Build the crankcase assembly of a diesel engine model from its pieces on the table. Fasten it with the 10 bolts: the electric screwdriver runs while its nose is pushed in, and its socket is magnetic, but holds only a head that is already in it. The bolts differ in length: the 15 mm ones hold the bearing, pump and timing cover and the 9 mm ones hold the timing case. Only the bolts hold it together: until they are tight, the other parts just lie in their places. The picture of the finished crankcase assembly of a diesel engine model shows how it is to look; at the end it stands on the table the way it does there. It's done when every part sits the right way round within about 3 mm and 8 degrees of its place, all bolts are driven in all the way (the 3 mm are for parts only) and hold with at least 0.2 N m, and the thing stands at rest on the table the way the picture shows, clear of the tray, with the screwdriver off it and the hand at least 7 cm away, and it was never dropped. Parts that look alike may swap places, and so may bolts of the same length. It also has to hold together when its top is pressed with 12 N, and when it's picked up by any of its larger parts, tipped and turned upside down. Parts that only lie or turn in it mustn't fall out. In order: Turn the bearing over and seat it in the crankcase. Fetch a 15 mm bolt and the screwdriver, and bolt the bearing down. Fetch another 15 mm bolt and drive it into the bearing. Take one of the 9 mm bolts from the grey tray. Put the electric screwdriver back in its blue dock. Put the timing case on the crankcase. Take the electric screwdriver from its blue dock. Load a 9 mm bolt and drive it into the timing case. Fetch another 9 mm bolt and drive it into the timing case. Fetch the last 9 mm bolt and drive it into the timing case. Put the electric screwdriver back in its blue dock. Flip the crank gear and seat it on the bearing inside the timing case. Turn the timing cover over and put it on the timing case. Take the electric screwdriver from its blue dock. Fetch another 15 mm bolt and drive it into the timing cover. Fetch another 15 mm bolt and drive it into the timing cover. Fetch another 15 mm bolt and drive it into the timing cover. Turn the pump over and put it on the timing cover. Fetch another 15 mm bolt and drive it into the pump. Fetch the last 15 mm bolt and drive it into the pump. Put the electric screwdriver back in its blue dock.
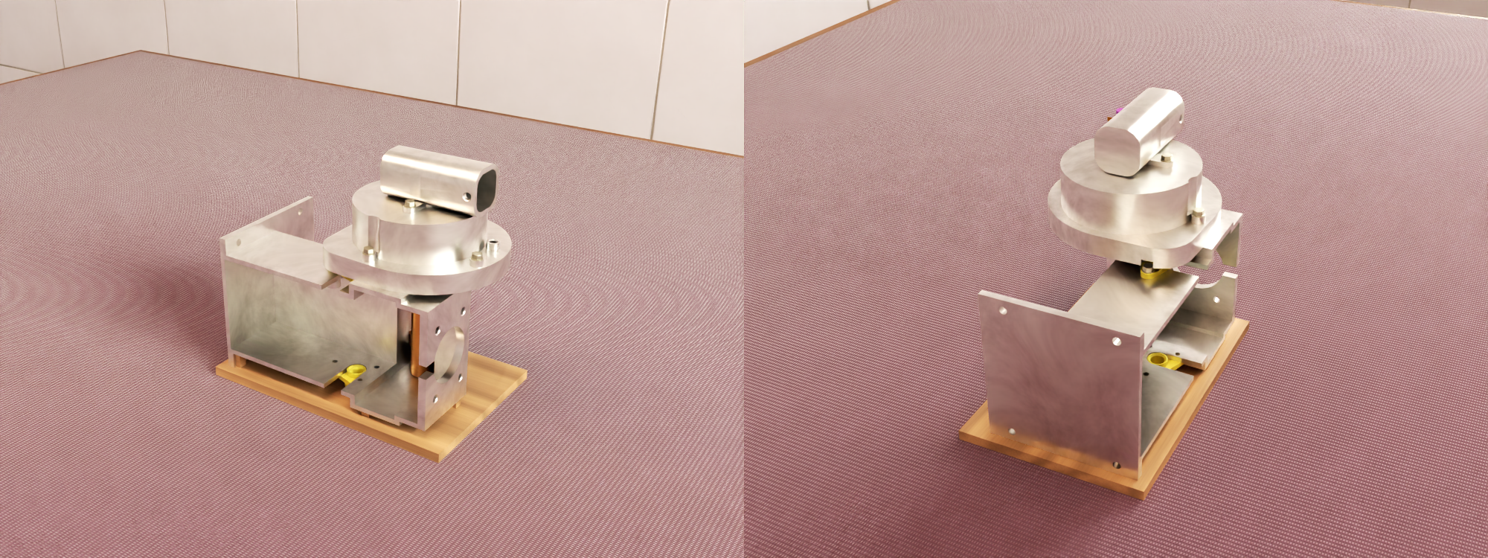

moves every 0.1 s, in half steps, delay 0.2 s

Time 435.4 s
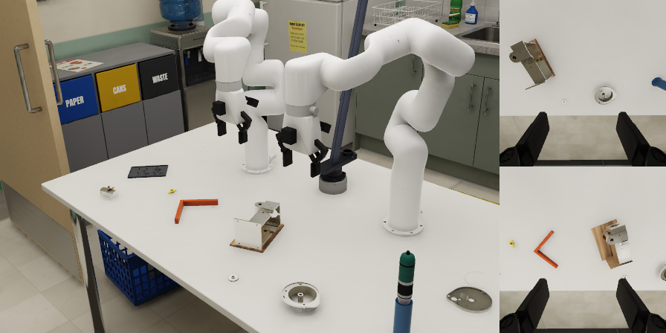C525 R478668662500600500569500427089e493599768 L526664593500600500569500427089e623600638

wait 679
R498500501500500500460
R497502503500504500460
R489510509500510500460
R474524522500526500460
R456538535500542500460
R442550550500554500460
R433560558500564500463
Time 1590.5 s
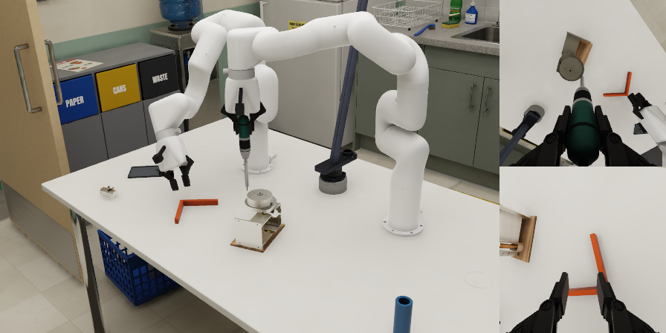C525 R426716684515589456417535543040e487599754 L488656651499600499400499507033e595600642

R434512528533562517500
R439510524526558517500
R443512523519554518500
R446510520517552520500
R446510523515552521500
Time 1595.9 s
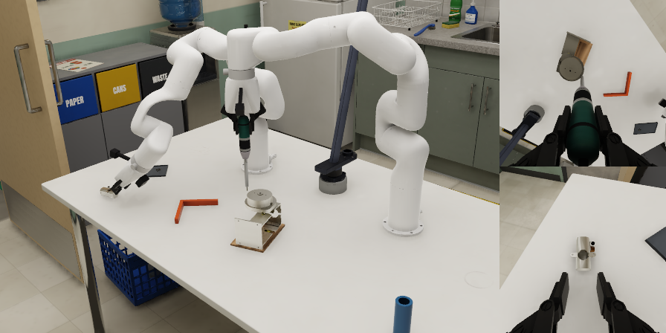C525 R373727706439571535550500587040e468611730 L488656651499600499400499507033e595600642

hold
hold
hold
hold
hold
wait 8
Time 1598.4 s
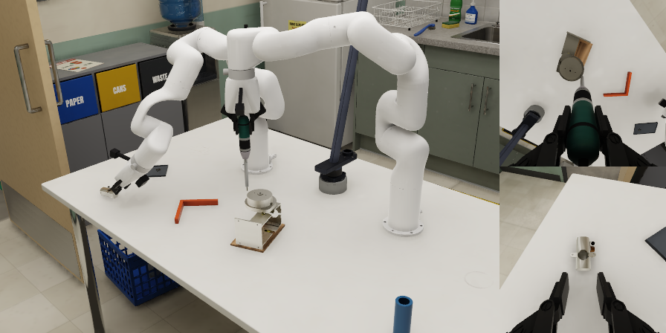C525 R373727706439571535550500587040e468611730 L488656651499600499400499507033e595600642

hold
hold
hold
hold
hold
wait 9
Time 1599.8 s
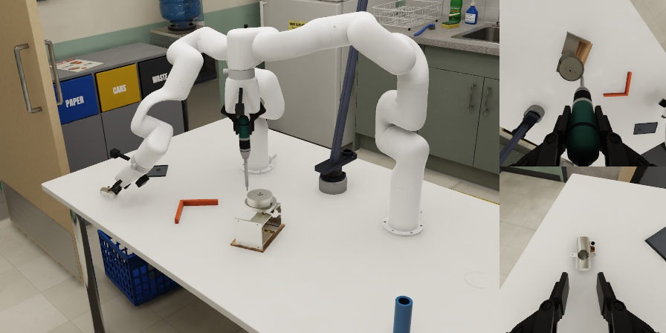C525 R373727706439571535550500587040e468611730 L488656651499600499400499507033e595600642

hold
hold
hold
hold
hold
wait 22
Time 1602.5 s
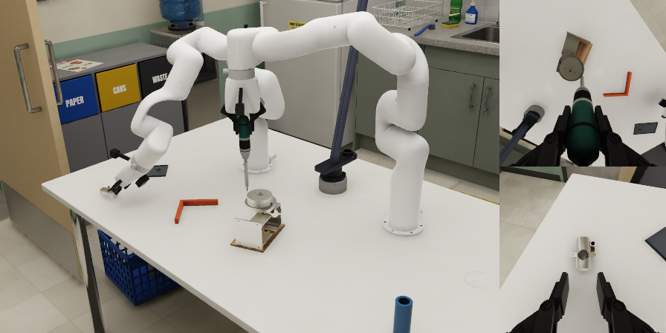C525 R373727706439571535550500587040e468611730 L488656651499600499400499507033e595600642

hold
hold
hold
hold
hold
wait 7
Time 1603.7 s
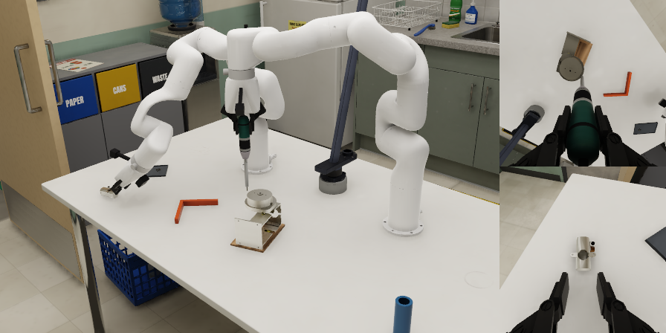C525 R373727706439571535550500587040e468611730 L488656651499600499400499507033e595600642

hold
hold
hold
hold
hold
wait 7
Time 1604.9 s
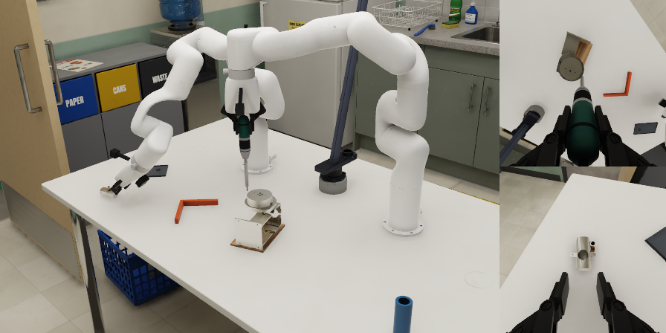C525 R373727706439571535550500587040e468611730 L488656651499600499400499507033e595600642

hold
hold
hold
hold
hold
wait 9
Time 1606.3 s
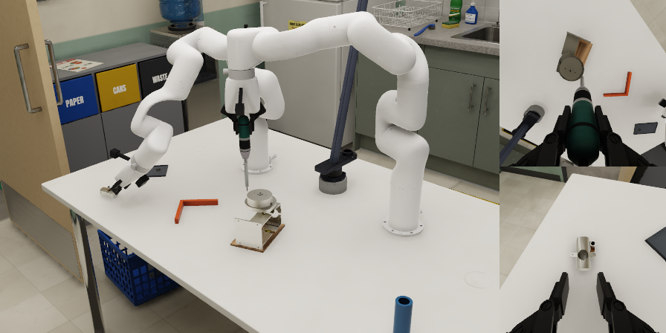C525 R373727706439571535550500587040e468611730 L488656651499600499400499507033e595600642

hold
hold
hold
hold
hold
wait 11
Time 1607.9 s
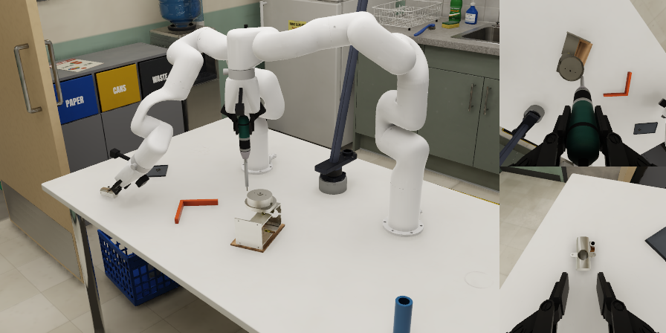C525 R373727706439571535550500587040e468611730 L488656651499600499400499507033e595600642

hold
hold
hold
hold
hold
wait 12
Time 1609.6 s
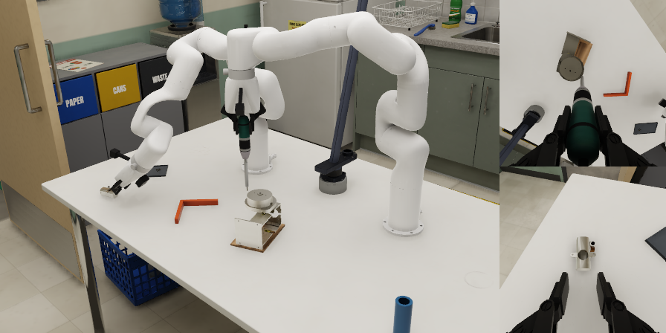C525 R373727706439571535550500587040e468611730 L488656651499600499400499507033e595600642

hold
hold
hold
hold
hold
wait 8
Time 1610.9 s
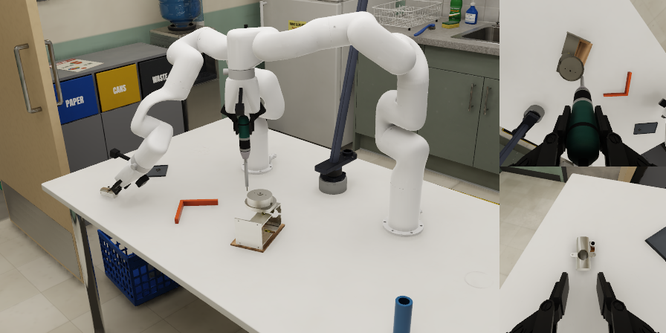C525 R373727706439571535550500587040e468611730 L488656651499600499400499507033e595600642

hold
hold
hold
hold
hold
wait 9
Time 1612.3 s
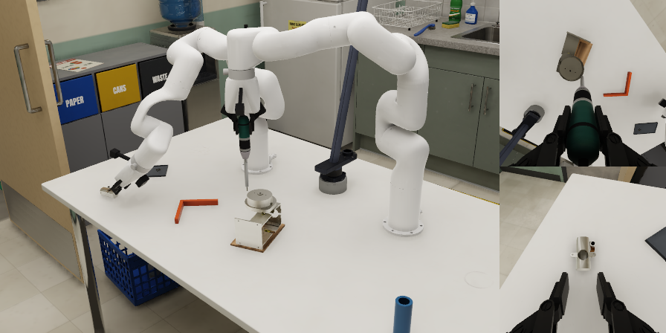C525 R373727706439571535550500587040e468611730 L488656651499600499400499507033e595600642

hold
hold
hold
hold
hold
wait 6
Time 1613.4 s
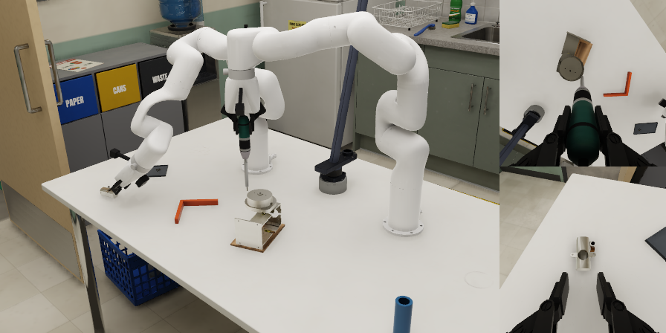C525 R373727706439571535550500587040e468611730 L488656651499600499400499507033e595600642

hold
hold
hold
hold
hold
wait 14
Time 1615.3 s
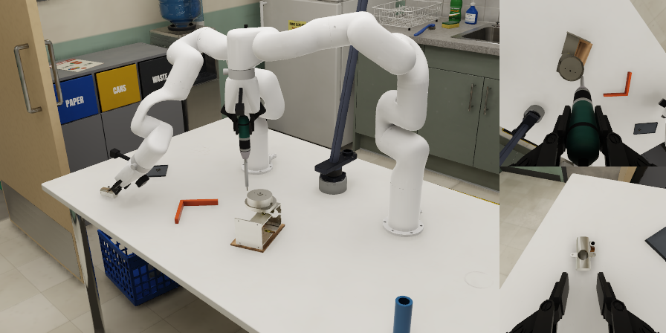C525 R373727706439571535550500587040e468611730 L488656651499600499400499507033e595600642

hold
hold
hold
hold
hold
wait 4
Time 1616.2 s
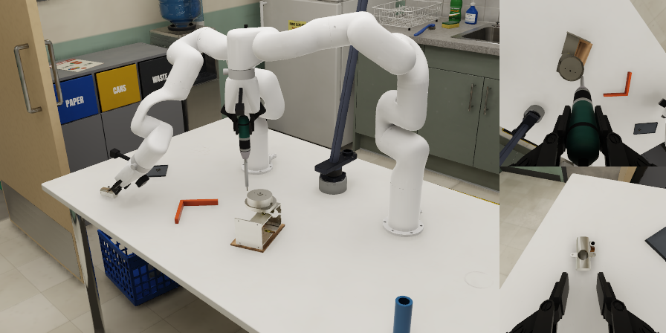C525 R373727706439571535550500587040e468611730 L488656651499600499400499507033e595600642

hold
hold
hold
hold
hold
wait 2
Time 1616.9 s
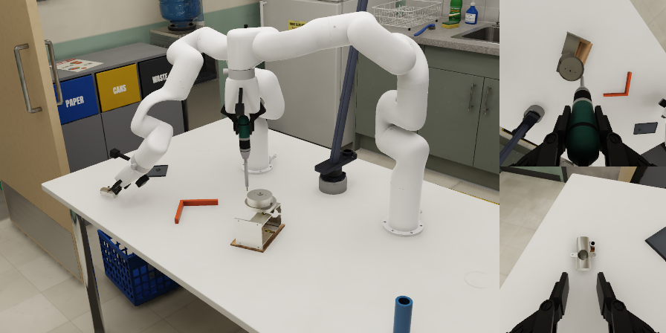C525 R373727706439571535550500587040e468611730 L488656651499600499400499507033e595600642

hold
hold
hold
hold
hold
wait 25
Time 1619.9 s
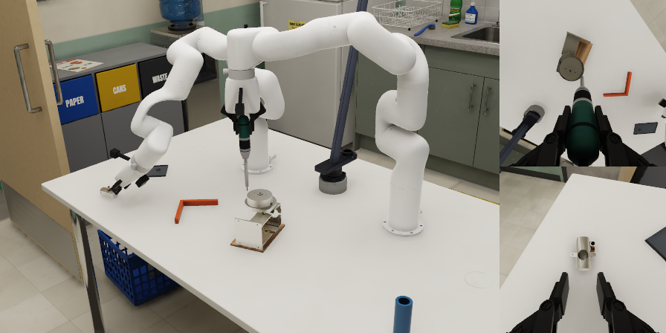C525 R373727706439571535550500587040e468611730 L488656651499600499400499507033e595600642

hold
hold
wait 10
R498502501 L500504500
R495506504 L500510500
R491514508 L500516500
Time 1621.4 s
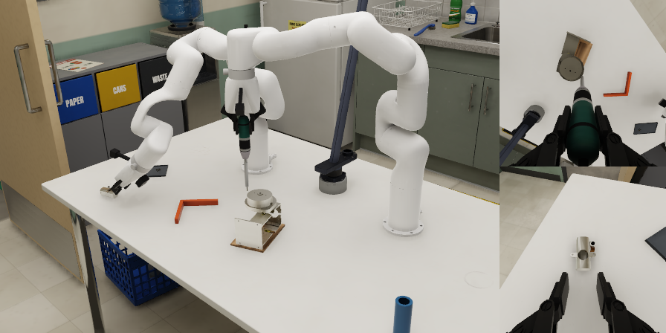C525 R373727706439571535550500587040e468611730 L488656651499600499400499507033e595600642

R486520512 L500516500
R482524513 L503516500
R479522513 L501510502
R482518507498498501500 L502504499
R487514506 L502502499
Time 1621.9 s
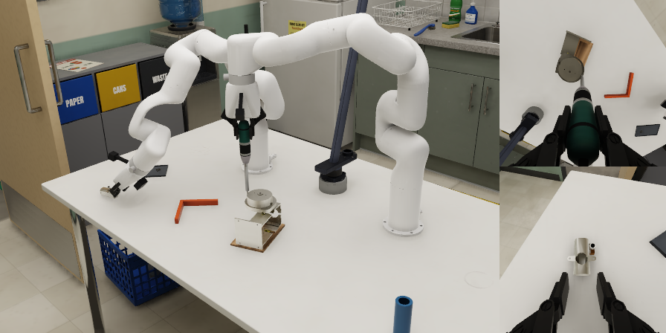C525 R370732709439571535550500587040e464614727 L488660652499600499400499507033e595599643

R493510504 L502500499
L500500500
L500502500
hold
L501502502
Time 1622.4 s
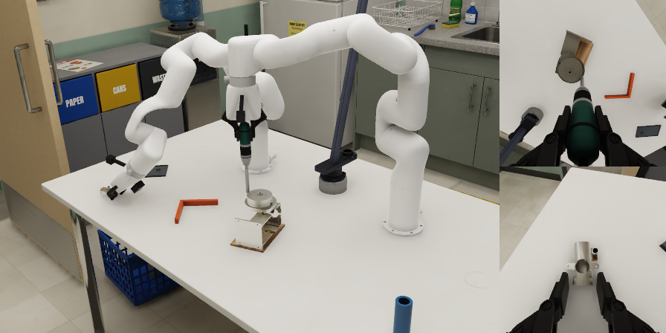C525 R368734710438571535549501587040e462616726 L488661651499600499400499507033e595599643

hold
L500502500
L500502500
hold
L500500500
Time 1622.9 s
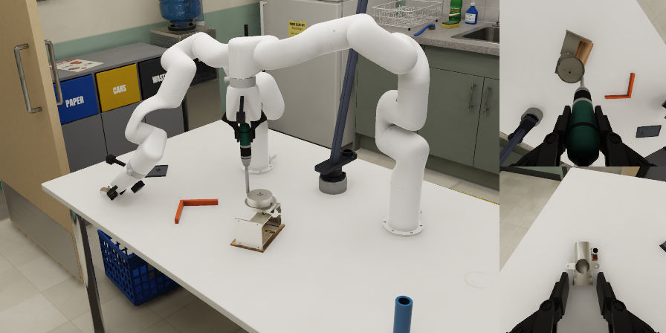C525 R368734710438571535549501587040e462616726 L489662651499600499400499507033e596599643

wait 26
R500500500500500500460
hold
hold
hold
hold
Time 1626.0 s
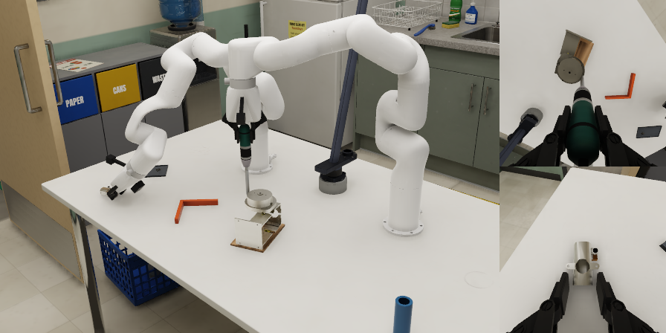C525 R368734710438571535549501587027e462616726 L489663651499600499400499507033e596599643

hold
hold
hold
hold
hold
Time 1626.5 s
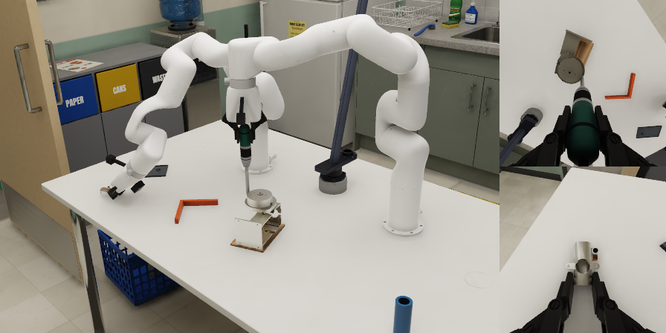C525 R368734710438571534549501587026e462616726 L489663651499600499400499507033e596599643

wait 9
L500500500
L500504500
L500506500
L500506500
L500506500
L500510500
L500512500
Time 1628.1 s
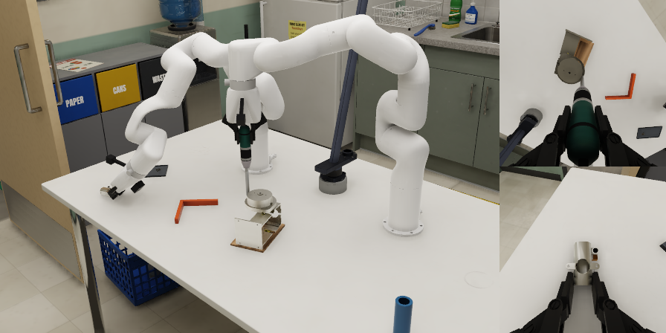C525 R368734710438571534549501587026e462616726 L489664651499600499400499507033e595599643

L500512500
L500512500
hold
hold
L502512499
